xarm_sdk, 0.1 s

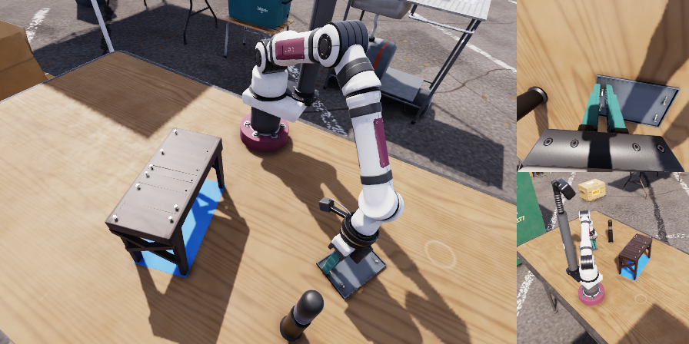R 340 362 17, 13 -5 -99, -89 43 -14, 10. Camera 645 293 619, -59 -28 -76, -49 87 7
arm.set_servo_cartesian([340.1, 362.4, 17.0, -172.1, 0.4, -115.9])
arm.set_gripper_position(107)

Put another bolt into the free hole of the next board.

arm.set_servo_cartesian([340.1, 362.4, 16.2, -172.1, 0.4, -115.9])
arm.set_gripper_position(76)
